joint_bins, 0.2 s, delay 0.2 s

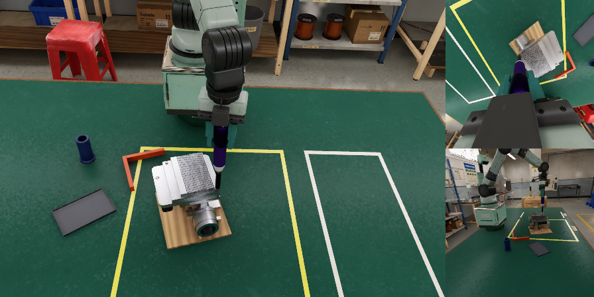R joints 11 30 27 97 -16 56 31, 484 45 306, 0 0 -100, -15 -99 0, 35. Camera 1090 14 869, -72 4 -70, 1 100 5

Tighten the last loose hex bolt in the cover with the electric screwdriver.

128 128 128 128 128 128 128 72
